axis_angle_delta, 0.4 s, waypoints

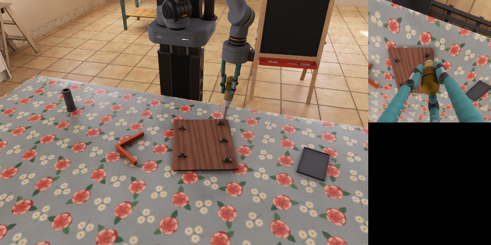R 407 368 177, 5 -4 -100, -86 50 -7, 36. Base. Camera 1403 489 766, -76 -24 -60, -29 96 -1

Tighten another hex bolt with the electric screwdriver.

position: 0.0 -0.1 -0.3; rotation: -0.33 0.89 0.31 0.1; gripper: 0.0
base: 0.0 0.0 0.0
